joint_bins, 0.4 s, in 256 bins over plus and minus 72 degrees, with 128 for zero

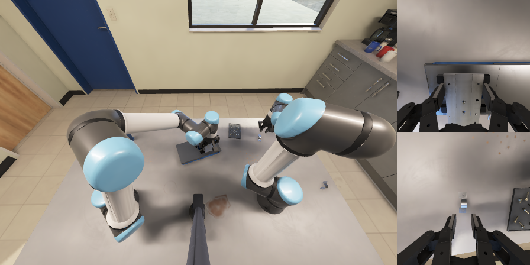R joints -26 2 127 130 90 -13, 497 -484 859, 0 1 -100, 23 97 1, 29. L joints 45 21 106 126 90 -116, 371 -73 850, 0 1 -100, -33 94 1, 67. Camera -86 -1 1616, 60 -1 -80, -1 -100 0

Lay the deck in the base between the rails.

128 128 128 128 128 128 87 128 131 128 129 129 128 169
